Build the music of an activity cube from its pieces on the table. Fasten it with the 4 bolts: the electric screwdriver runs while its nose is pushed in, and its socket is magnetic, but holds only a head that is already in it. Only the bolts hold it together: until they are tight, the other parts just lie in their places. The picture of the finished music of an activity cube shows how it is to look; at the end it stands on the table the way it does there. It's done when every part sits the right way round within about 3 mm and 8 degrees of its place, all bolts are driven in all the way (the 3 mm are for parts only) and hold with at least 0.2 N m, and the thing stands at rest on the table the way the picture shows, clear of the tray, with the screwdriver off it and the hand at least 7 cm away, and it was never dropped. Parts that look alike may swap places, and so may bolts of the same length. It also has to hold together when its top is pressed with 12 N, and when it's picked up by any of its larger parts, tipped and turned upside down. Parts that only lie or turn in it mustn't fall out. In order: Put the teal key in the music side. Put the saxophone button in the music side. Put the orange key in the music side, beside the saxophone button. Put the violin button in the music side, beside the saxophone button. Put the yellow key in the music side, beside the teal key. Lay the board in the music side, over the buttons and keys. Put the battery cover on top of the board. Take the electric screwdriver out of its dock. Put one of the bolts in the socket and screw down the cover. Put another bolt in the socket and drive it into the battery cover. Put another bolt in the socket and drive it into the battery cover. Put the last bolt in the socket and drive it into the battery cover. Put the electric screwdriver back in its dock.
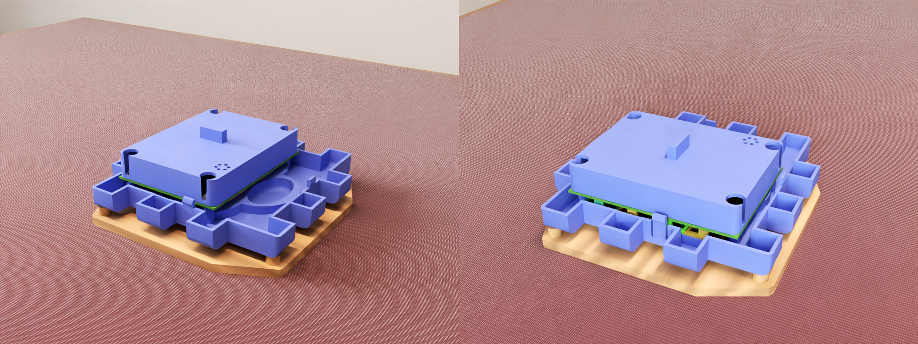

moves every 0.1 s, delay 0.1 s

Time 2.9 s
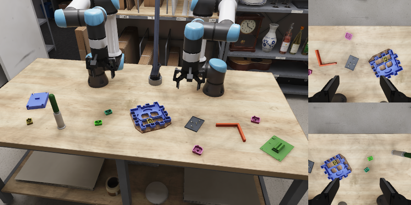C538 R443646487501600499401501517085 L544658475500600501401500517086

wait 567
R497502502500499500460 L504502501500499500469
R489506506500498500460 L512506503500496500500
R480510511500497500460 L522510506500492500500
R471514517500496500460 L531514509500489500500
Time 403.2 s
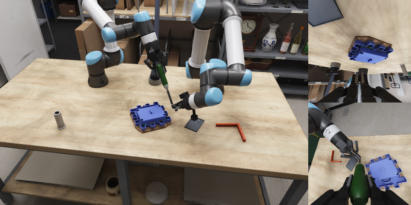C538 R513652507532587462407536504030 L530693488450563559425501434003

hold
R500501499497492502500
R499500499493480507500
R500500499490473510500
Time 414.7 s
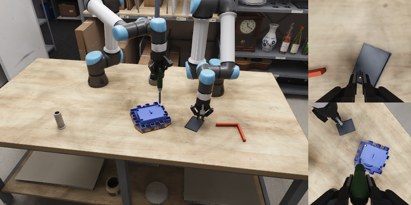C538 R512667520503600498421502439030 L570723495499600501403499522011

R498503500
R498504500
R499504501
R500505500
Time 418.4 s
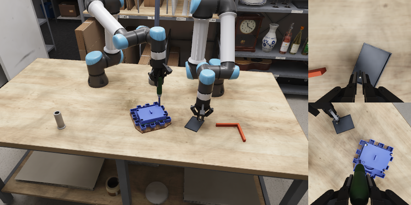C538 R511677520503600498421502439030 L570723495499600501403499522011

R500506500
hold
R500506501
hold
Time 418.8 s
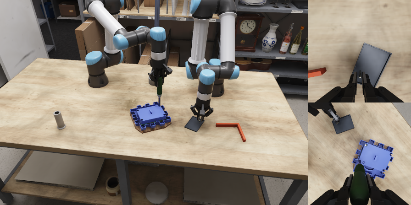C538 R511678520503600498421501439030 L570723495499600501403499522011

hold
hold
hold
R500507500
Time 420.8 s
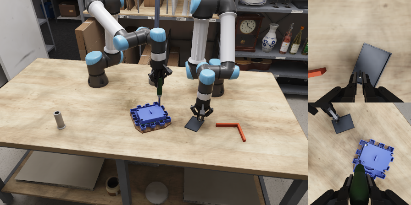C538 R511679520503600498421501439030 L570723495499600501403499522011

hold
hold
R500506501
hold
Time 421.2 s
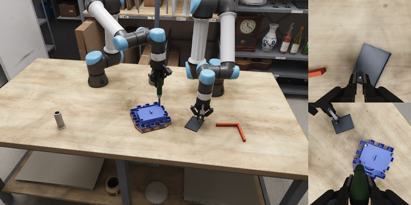C538 R511679520504600498421502439030 L570723495499600501403499522011

hold
hold
hold
hold
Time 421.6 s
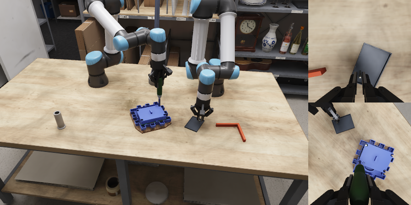C538 R511679520504600498421501438030 L570723495499600501403499522011

hold
hold
R499506501
hold
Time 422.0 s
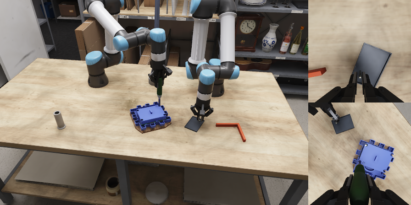C538 R511679520504600498421501439030 L570723495499600501403499522011

hold
hold
hold
hold
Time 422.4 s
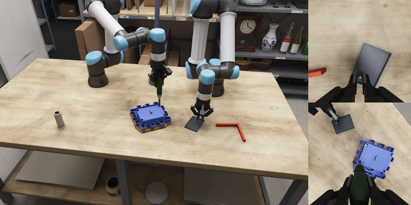C538 R511679520504600497421501439030 L570723495499600501403499522011

hold
hold
hold
hold
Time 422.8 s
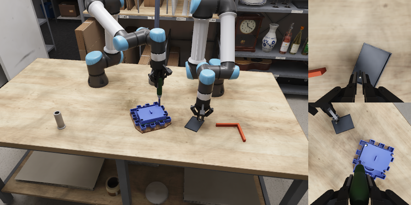C538 R511679520504600497421501439030 L570723495499600501403499522011

hold
R500507501
hold
hold
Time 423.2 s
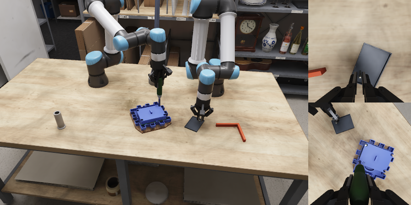C538 R511679520503600497421501439030 L570723495499600501403499522011

R499506500501499500500
R499505500501496500500
R499500501501495500500
R499490501
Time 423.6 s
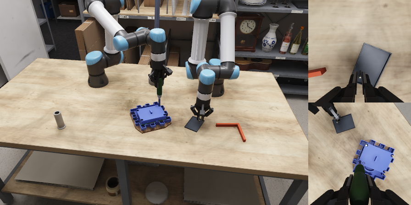C538 R511679520504600498423502436030 L570723495499600501403499522011

R498487502
R499491501
hold
hold
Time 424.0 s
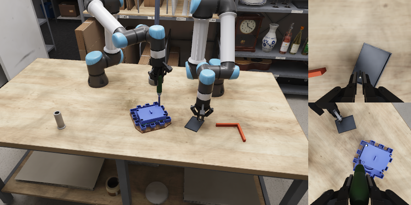C538 R511675520504600498424502435030 L570723495499600501403499522011

hold
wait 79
L500500500500500500497
L499502500
L499505500
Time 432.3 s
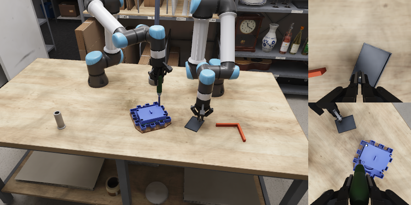C538 R511675520504600498424502435030 L570723495499600501403499522006

L499506501
L499506501
L499505500
L500505501
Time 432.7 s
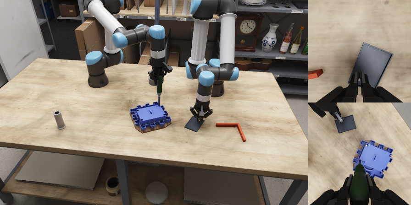C538 R511675520504600498424502435030 L569726495499600501403499522006

L501504503
L501502504
L501501504
L502501505
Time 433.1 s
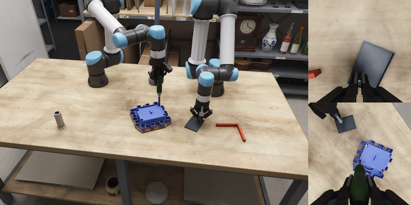C538 R511675520504600498424502435030 L570727496499600501403499523006

L502500506
L501500506
L500502503
L500504499
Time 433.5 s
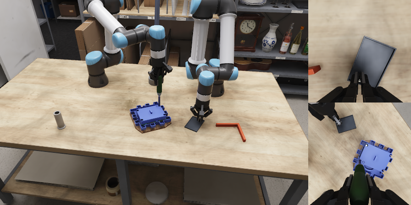C538 R511675520504600498424502435030 L570728498499600501403499523006

hold
hold
hold
L500500500
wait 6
L500500500500500500494
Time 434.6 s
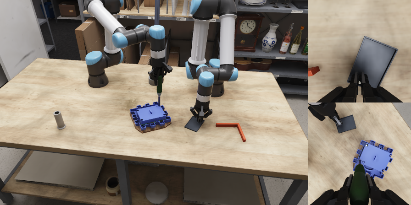C538 R511675520504600498424502435030 L570729498499600501403499522006

hold
hold
hold
hold
L500496500
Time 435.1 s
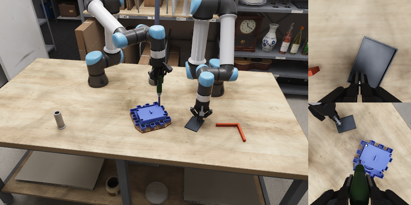C538 R511675520504600498424502435030 L570729498499600501403499522003

L500491500
L500487499
L500487500
L500487500
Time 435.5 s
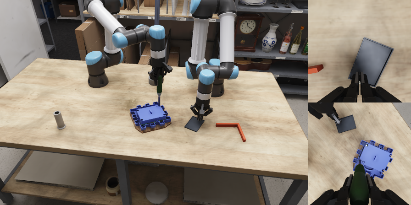C538 R511675520504600498424502435030 L570725498499600501403499522003

L500489500
L500494500
L500498500
hold
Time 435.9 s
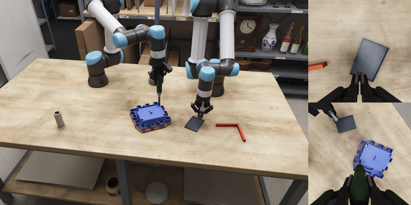C538 R511675520504600498424502435030 L570721498499600501403499522003

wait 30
L500495500
L499486500
R500494500 L494476497502497502500
R500486500 L485468492506493505500
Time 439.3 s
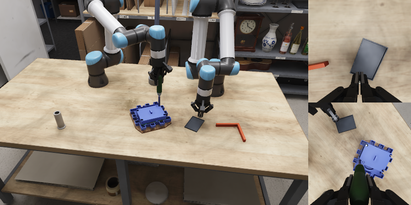C538 R511675520504600498424502435030 L570718498499600501403499522003

R499476499 L472469486512488508500
R498467497 L461481482518484512500
R495463489497500498500 L454491479522481513500
R490465478494500496500 L450493477523479513500
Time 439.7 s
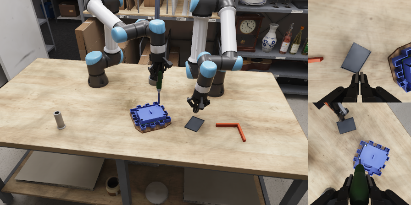C538 R511666519504600498424502435030 L559706493488598515401487505003

R486470468493500494500 L449493477525480512500
R482473461492500493500 L449493477526481512500
R481475461492500493500 L451494477527482510500
R480476462491500493500 L452494477528482508500
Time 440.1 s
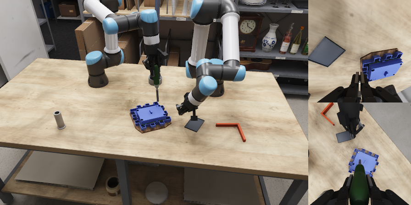C538 R504653507511599488424501435030 L537703484466584542407478470003

R482482464491500493500 L453494478528484507500
R485491466492501494500 L454493480528486506500
R492502474495501496500 L461494482525489505500
R499510485497500498500 L472496486518493504500
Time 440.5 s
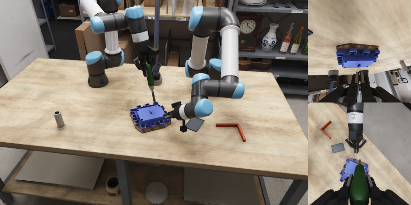C538 R496645491521595476424500435030 L516699475449560562419491442003

R502511493 L483498492512495503500
L492500497
hold
L500500499
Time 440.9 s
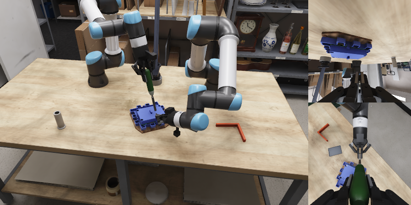C538 R496649487522594474424500435030 L508698472442546568424500435003

hold
hold
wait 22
R501500500 L500497501
R501501499 L501495502
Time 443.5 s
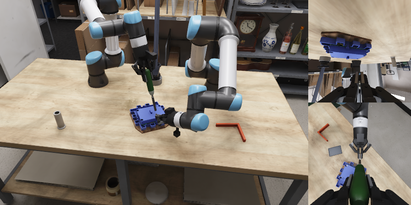C538 R496649487522594474424500435030 L508698472442546567424500435003

R501502499 L500495502
R501503500 L500496502
R501504500 L499495501
R500503500500501500500 L499495501
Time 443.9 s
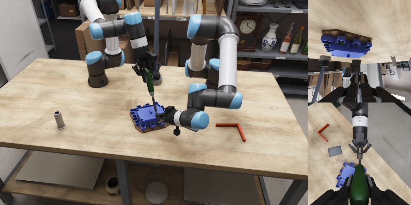C538 R497650487522594474424500435030 L508696472442546567424500435003

R500501500501506499500
R500501500503512497500
R500501499504519495500
R501501500505525494500
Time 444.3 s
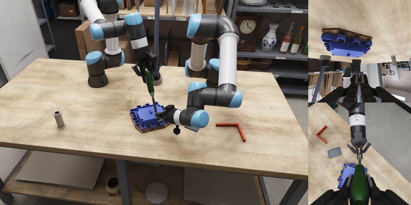C538 R497651487522594474419503442030 L508695473442546567424500435003

R502501500506530493500
R502501500506532493500
R501501500507532492500
R500501500506532492500
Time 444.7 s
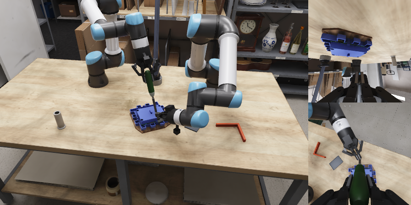C538 R497651487520594473403515481030 L508695473442546567424500435003

R500501499506529493500
R500501499505524494500
R500501499503516496500
R500501500501508498500 L500499500
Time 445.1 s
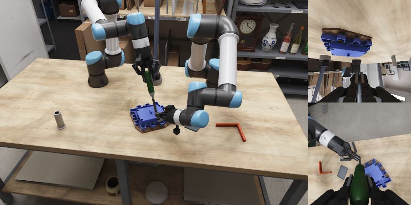C538 R497651486519594473407526525030 L508695473442546567424500435003

R500501500500499500500
R500501500498492502500
R500501500498489503500
R500501500498490503500
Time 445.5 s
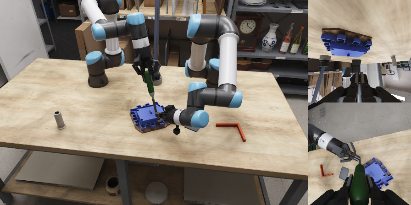C538 R497651486519594472407526526030 L508695473442546567424500435003

R500500500499494501500
hold
hold
hold
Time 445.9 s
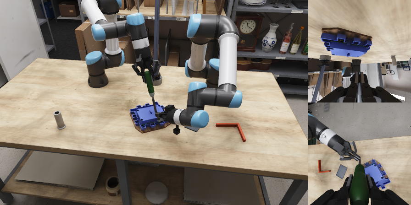C538 R497651486519594472405524517030 L508695473442546567424500435003

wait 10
L500500500500500500514
L500500500500500500505
L501500499
L504497496
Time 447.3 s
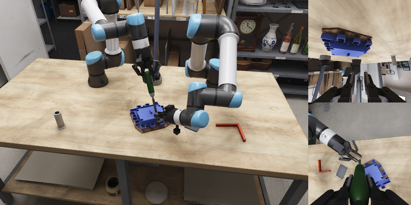C538 R497651487519594473405524517030 L508695473442546567424499435018

L507494492
L509493490
L509494490
L505497494
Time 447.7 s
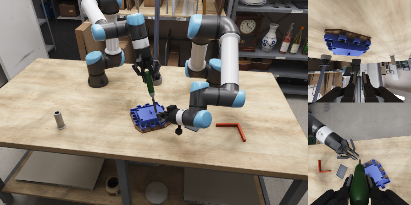C538 R497651486519594473405524517030 L510693470442546567424499435011

hold
L500500500
hold
hold
hold
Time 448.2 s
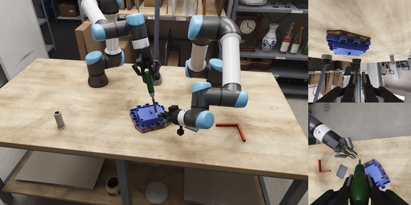C538 R497651486519594473405524517030 L512692468442546567424500435011

hold
hold
hold
hold
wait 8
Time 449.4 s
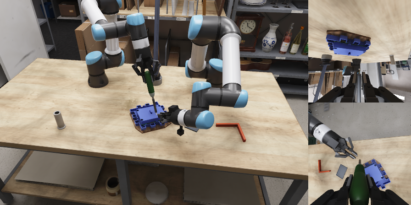C538 R497651486519594473405524517030 L512692468442546567424500435011

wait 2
R495503501502500503500 L506501500497500497500
R489507502506500506500 L515501501492500493500
R483513503510500509500 L525501502487500488500
R478517504513500511500 L534502502482500483500
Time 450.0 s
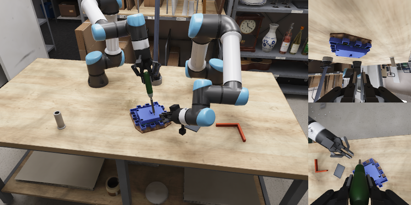C538 R495653487515596477404520518030 L515692468444552565424500435011

R481521504513500510500 L541500502478500480500
R487522504510500508500 L547498502476500479500
R492522502505500505500 L549497501476500478500
R496517501 L549497501475500477500
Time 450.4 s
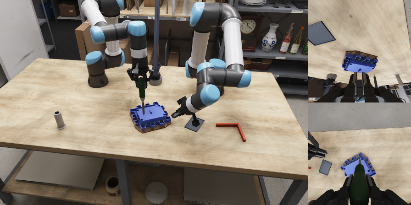C538 R487662489502600495402503520030 L532693469462581545424499436011

R499510500 L547498501476500478500
R500503500500500500500 L544500501478500479500
L534501501482500483500
L522499501487500488500
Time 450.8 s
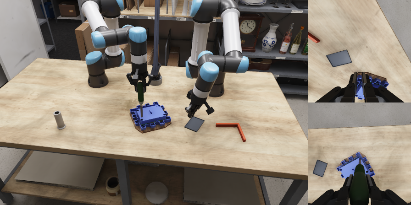C538 R486667489500600496402501520030 L552693468488598514424500436011

L512499501493500492500
hold
hold
hold
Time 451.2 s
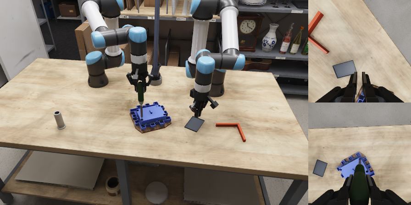C538 R486667489500600496402501520030 L558692468499600501424500435011

hold
R500499500
hold
hold
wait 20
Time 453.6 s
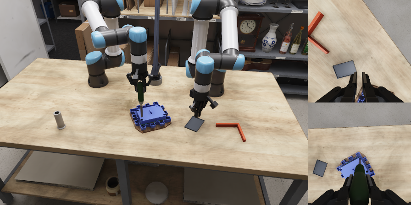C538 R486667489500600496402501520030 L558693468500600501423501436011

hold
hold
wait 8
R500501500
R500503499
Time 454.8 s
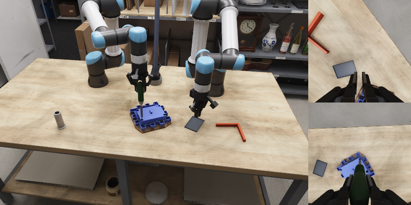C538 R486667489500600496402501520030 L558693468500600501423501436011

R500505499
R499505500
R499505500
R499505500
